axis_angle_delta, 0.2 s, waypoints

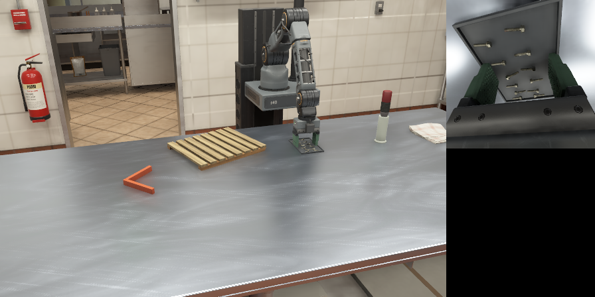R 512 -33 15, 2 0 -100, 8 100 0, 72. Base. Camera 1879 -716 638, -89 22 -40, 25 97 -2

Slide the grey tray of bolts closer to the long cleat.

position: -0.4 -0.1 -0.3; rotation: 0.09 0.85 0.52 0.8; gripper: 6.5
base: 0.1 0.0 0.0
